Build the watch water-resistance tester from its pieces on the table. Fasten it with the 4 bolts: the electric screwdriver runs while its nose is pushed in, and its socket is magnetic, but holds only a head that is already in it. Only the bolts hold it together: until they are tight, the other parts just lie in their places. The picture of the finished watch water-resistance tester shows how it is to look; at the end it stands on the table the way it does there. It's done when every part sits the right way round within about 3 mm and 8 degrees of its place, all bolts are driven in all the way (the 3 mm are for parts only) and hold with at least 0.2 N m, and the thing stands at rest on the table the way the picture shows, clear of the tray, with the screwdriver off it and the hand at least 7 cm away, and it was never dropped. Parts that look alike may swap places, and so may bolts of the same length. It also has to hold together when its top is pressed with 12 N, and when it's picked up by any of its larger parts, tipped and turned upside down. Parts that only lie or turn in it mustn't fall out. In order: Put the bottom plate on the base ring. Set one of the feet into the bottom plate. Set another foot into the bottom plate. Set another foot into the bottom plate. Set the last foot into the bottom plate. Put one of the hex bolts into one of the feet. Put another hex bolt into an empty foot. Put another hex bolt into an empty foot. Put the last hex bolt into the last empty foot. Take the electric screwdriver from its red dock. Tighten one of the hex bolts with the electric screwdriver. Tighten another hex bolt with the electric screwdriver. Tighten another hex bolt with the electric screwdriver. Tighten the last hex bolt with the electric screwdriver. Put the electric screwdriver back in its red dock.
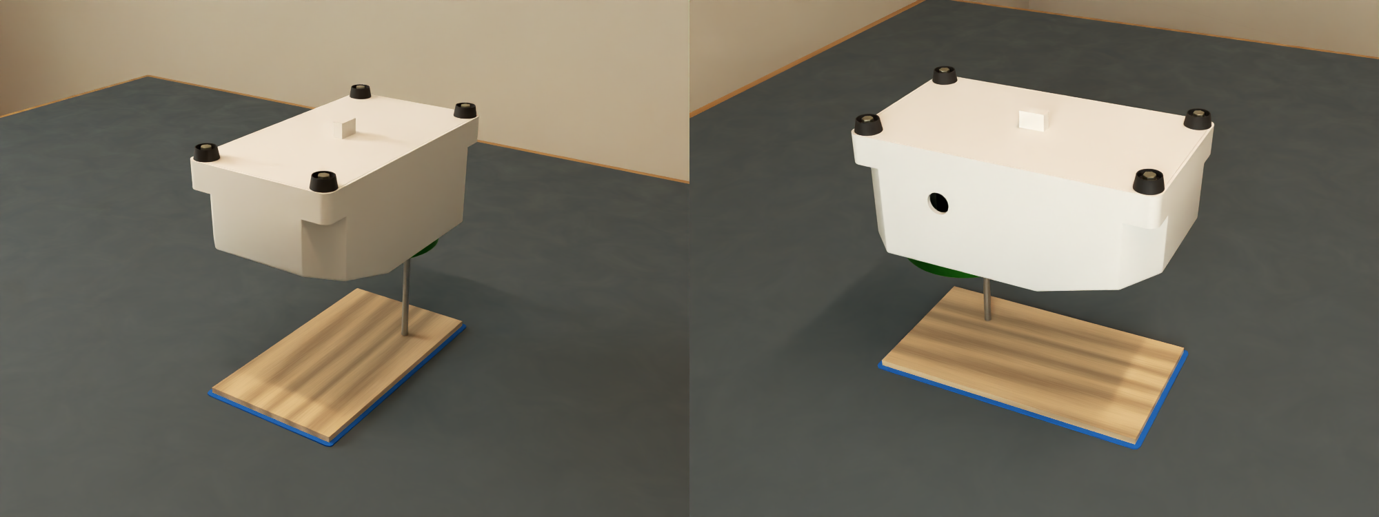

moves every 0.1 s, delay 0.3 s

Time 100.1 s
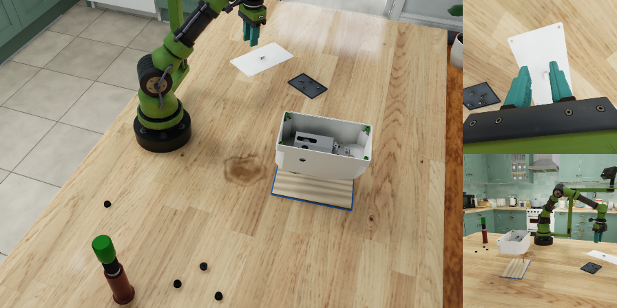C548 R511704564499600499444500583030e495617495

hold
hold
hold
hold
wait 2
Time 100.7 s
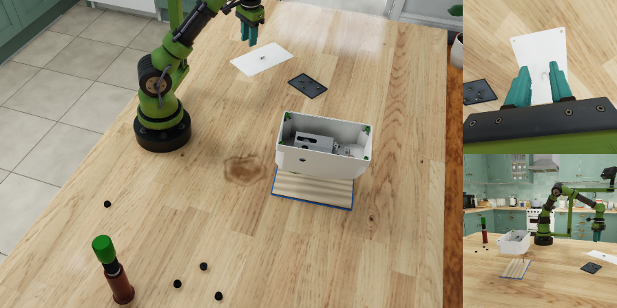C548 R510703564500600500441500581030e494616494

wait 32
R503502502
R510505508
R518510513e514517511
R523515516
R523520516500499500500
R519525513
R513527509
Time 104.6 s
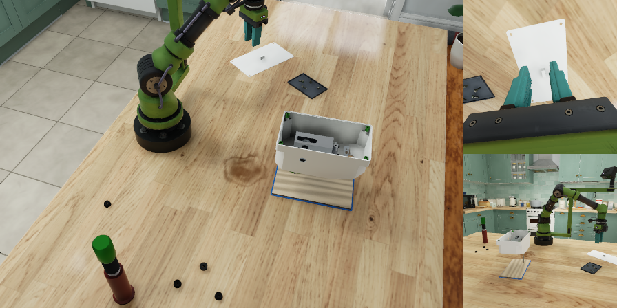C548 R516706568499600500441500581030e499622499

R507526505
R503523502
R501519501
R500515500
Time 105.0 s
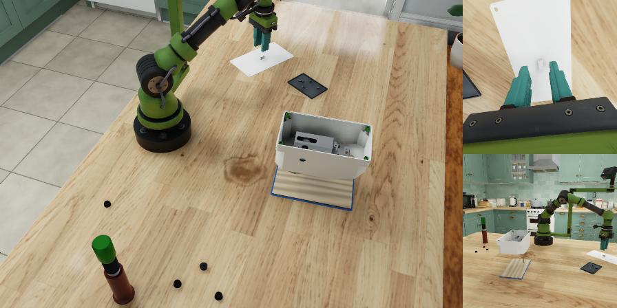C548 R523717573499600499440500580030e503631505

R500511500
R500506500
hold
hold
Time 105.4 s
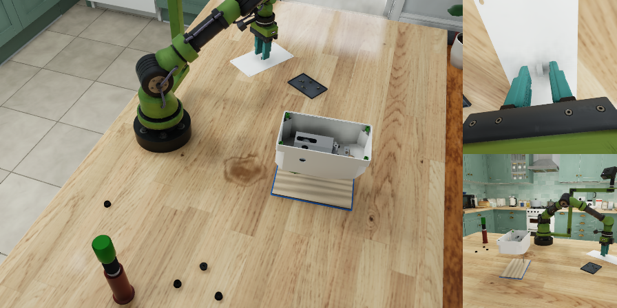C548 R523725573499600500440500580030e505634506

R500500500500500500470
hold
hold
hold
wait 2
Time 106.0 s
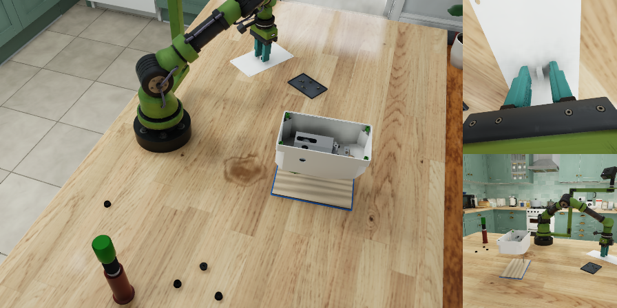C548 R523726573500600500440500580029e505634506

hold
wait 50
R500496500
R500491500
R500487501
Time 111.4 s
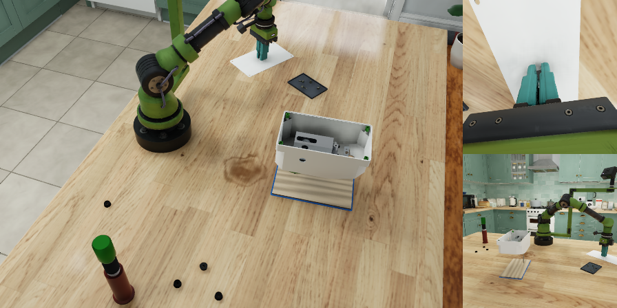C548 R523726573500600500440500580007e505634506

R500484499
R501477492500502500500
R503471483500505500500e495482480
R505469470500507500500
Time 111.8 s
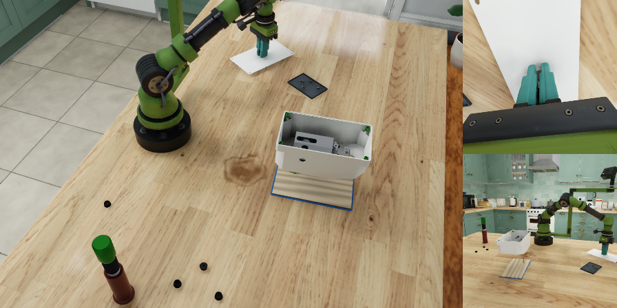C548 R523721573500600500440500580007e504632505

R506471460500507500500
R507473457500508500500
R507475457500509500500
R507476455499510500500
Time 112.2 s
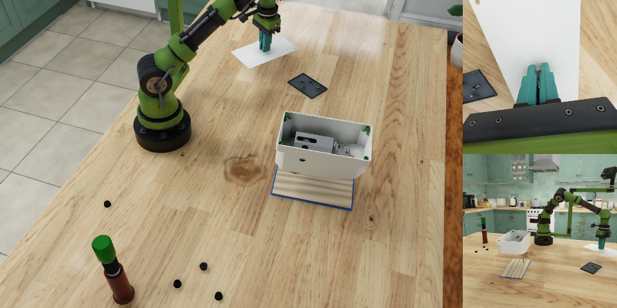C548 R525709561500600500447500585007e500622494

R508477453499510501500
R508478453500510501500e479483471
R507478454500510500500
R506476454500510500500
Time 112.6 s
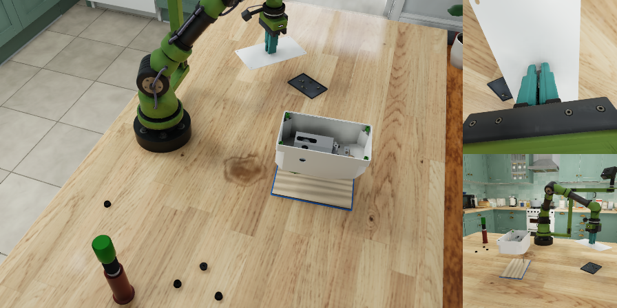C548 R528698542500600500460500592007e492612480

R506475454499510500500
R506476454499511500500
R506476455500511500500
R506475455500510500500
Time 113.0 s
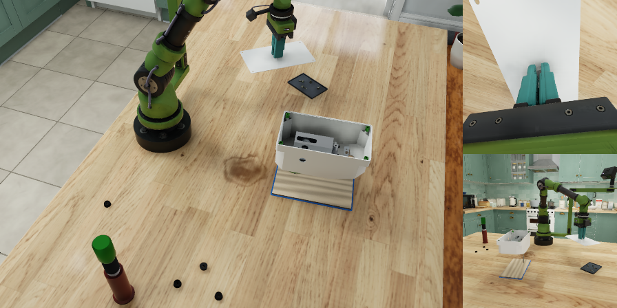C548 R532689522500600500474500597007e480604470

R507475455500510500500e478493494
R508475455499511500500
R508475454499511500500
R508475455500510500500
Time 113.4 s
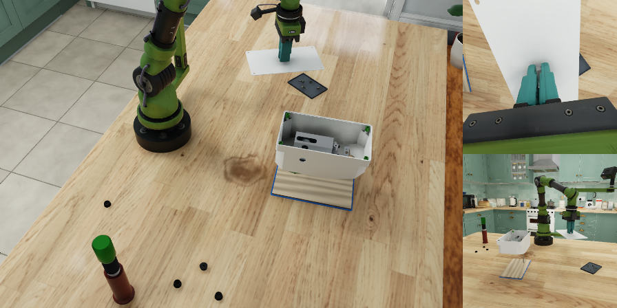C548 R534678503500600501490499599007e469600467

R508475455500510500500
R506474455500509500500
R505474455499509500500
R505476455499509500500
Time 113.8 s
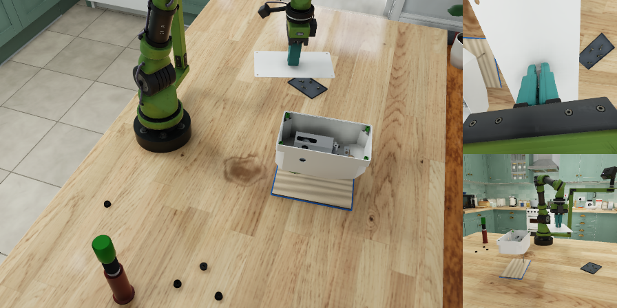C548 R538668483500600501506499600007e463598466

R506479457500508500500
R505484462500506500500
R504490468500505500500
R503494476
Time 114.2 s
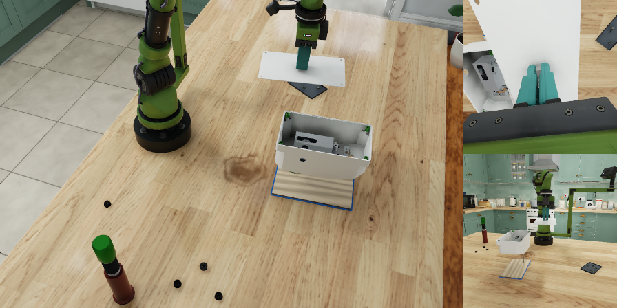C548 R541657464500600501518500598007e463599463

R503497484499501500500
R502498492
R501499497500500500500
hold
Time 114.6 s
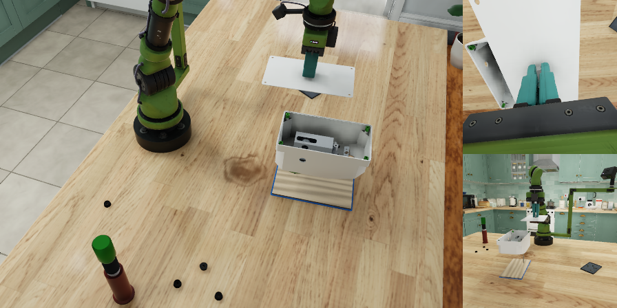C548 R542654453500600500523500597007e465600459

hold
hold
hold
hold
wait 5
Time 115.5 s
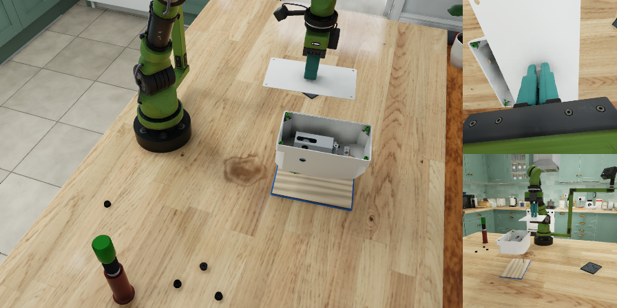C548 R543654453500600500523500597007e465600459

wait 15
R500499499
R502501491
R505503482
R508506474e510508482
R510507470
R511509469500501500500
R511511471
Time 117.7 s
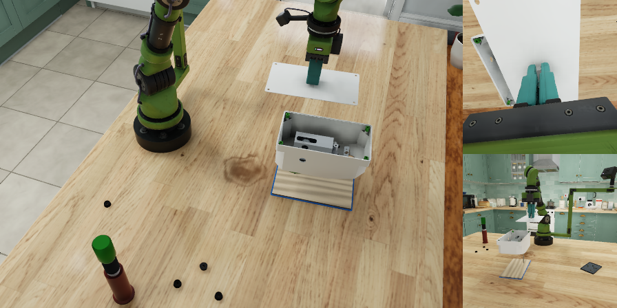C548 R545656446499600500523500597007e468602455

R510515472
R508519474
R506523481
R503524489
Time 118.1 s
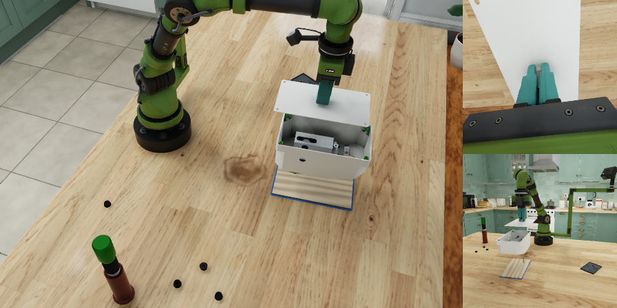C548 R549661433499600501524500597007e473607447

R501523495
R500519498
R501513499
R501509500
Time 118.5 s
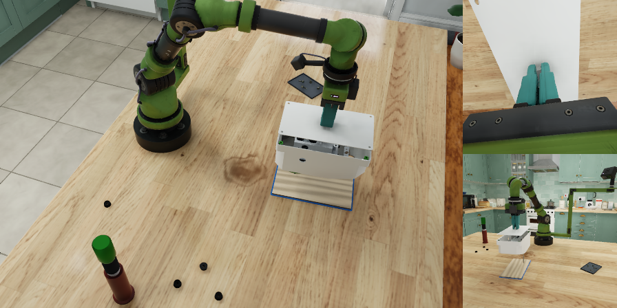C548 R551672427499600500524500597007e475610443

R499505500
R498501500
R499500499
hold
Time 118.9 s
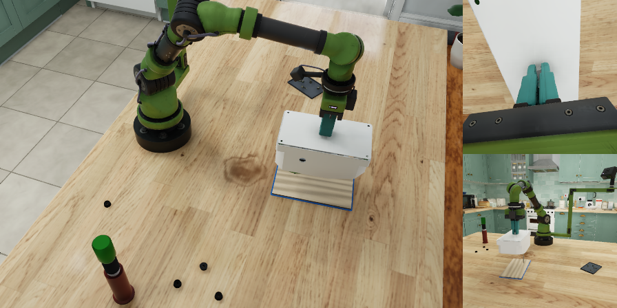C548 R551676427499600500524500597007e476611442

R500500498
R501500498
hold
R502500499
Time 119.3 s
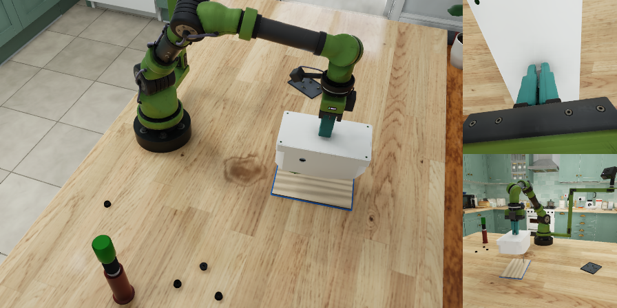C548 R551677427499600501524499597007e476611442

R502500500
R502500501
hold
R501500502
R500500502
hold
R499500501
R499500500
R499500499
R500500499
hold
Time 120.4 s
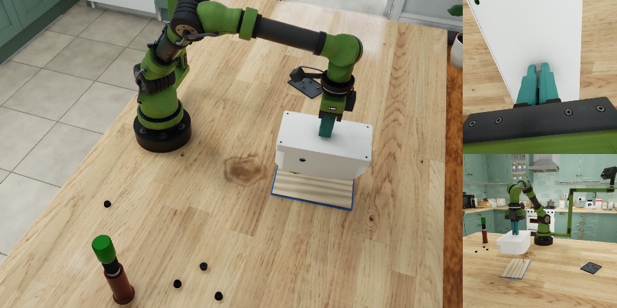C548 R551677427499600500524500597007e476611442

R501500500
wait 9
R501501500500500500519
hold
hold
hold
hold
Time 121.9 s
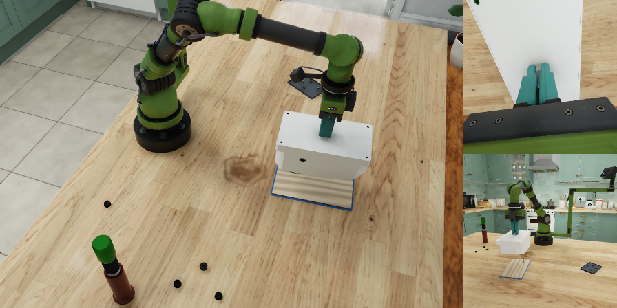C548 R551677427500600500524500597014e476611442

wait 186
R500498500
R500494500
R500489499
R500486499
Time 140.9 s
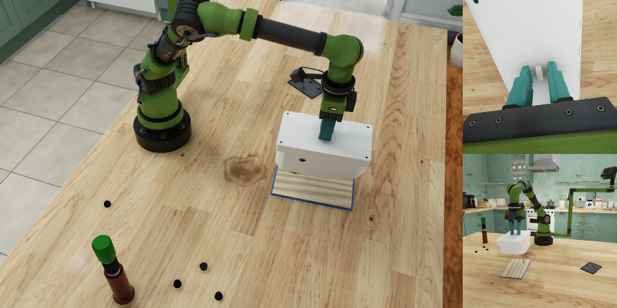C548 R552677427499600500524500597026e476611442

R497485494500500500534
R490484482500499500500e492499496
R481488470500498500500
R474500462500497500500
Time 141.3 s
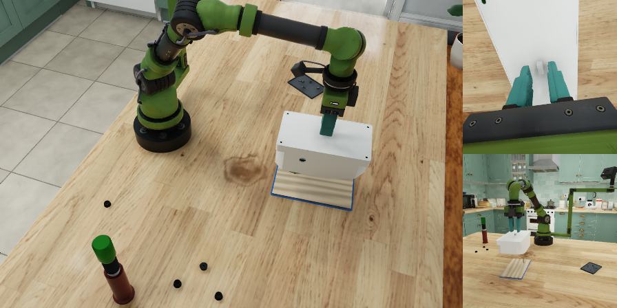C548 R551671426500600500524500597026e475610443

R470510459500497500500
R468516458500497500500
R468519460500497500500
R467521463500497500500
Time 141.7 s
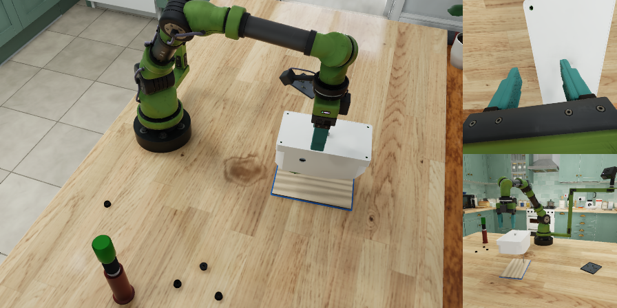C548 R541670410500600500520500598060e469610439

R466522467500497503500
R464523468501497508500
R462524469502496514500
R459526470503496521500
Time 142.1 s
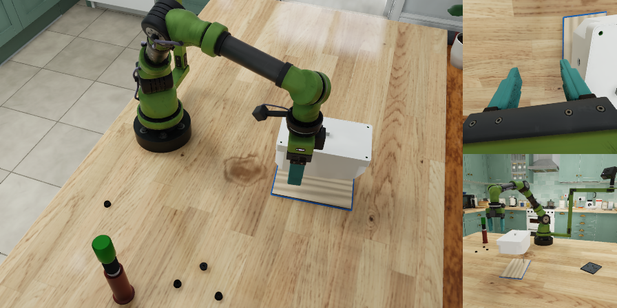C548 R527679394498600501515499599060e462610435

R459528472503497527500
R461529475503497530500
R462530478503497531500
R463532480503498532500
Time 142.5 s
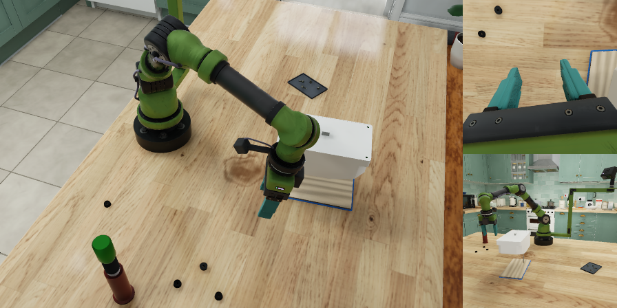C548 R510690381470595504510499599060e468619427

R464533482502499531500
R466534485502500528500
R468532488501500524500
R472527491501499519500
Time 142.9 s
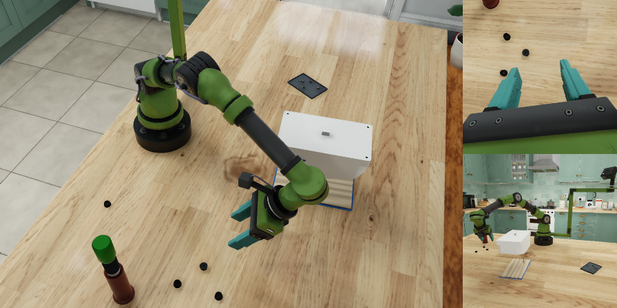C548 R494704372430572506508499600060e483636420

R477521493501499513500
R483515495500500507500
R490509497
R496504499
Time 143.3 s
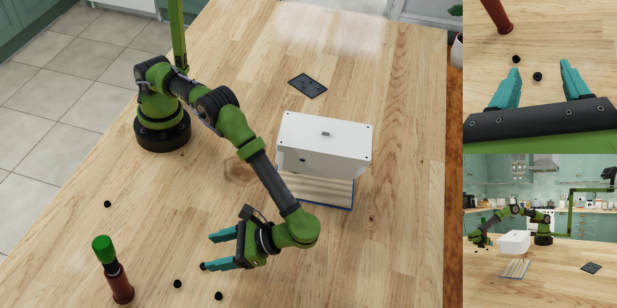C548 R482716367413549507508500600060e489651417

hold
hold
hold
hold
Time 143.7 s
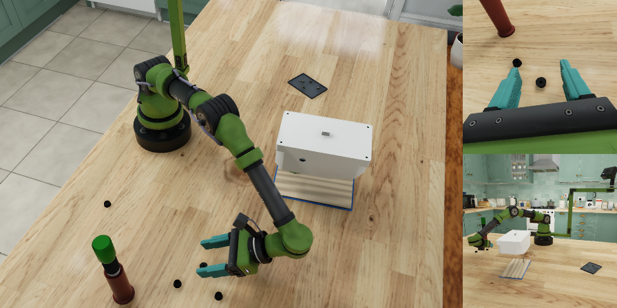C548 R479718366412547507508500600060e488653416

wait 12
R499501500501500500467
R499507499
R499513497
R499514498
R499511500
hold
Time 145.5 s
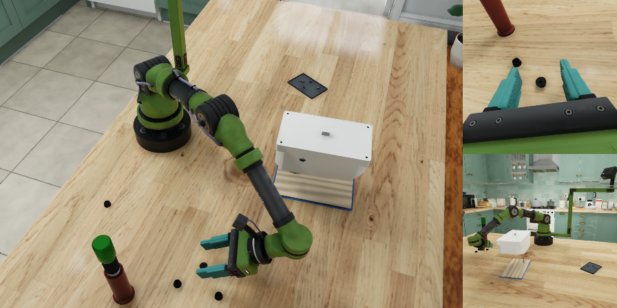C548 R479720366412547507508499600049e489655415

R500502500
R500501500500500500486
hold
hold
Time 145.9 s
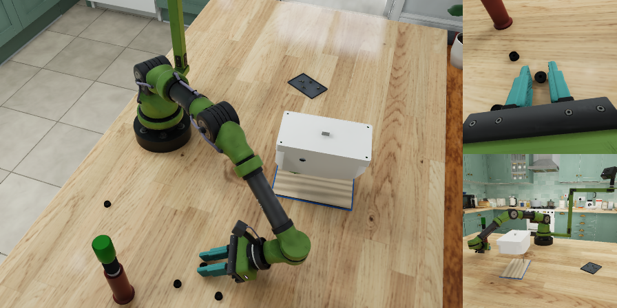C548 R479724366412547507508500600027e489657415

hold
hold
hold
R500501501500500500494
hold
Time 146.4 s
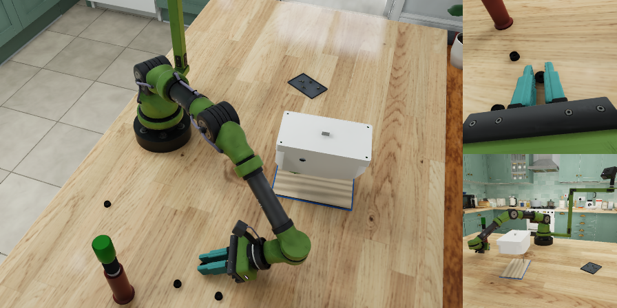C548 R479724366412546507508500600018e489657415

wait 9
R500500500500501498500
R499499500500501493500
R499498500499500488500e479475494
R499498500498500485500
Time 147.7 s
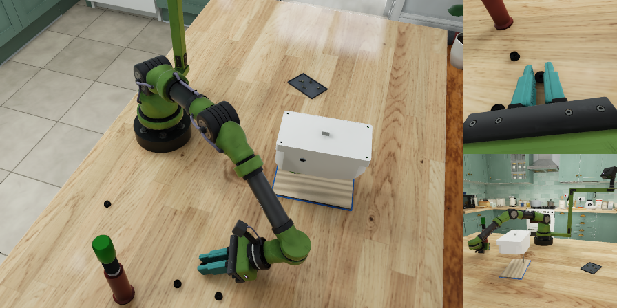C548 R479724366412547507508500600017e488657415

R500499500498500483500
R500501500499500482500
R500501500499500482500
R500501500498500483500
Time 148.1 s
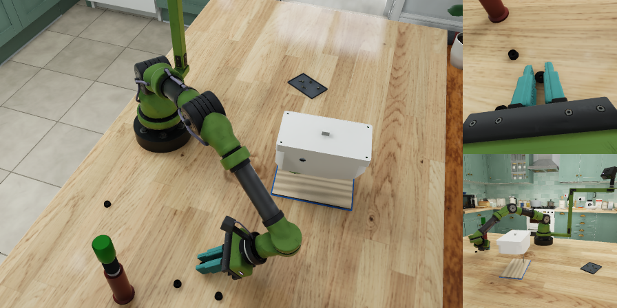C548 R479723366424565506508500600017e478646413

R500500500498500483500
R500500500499500482500e475479505
R500500500499500482500e479479507
R500501500498500483500e480481508
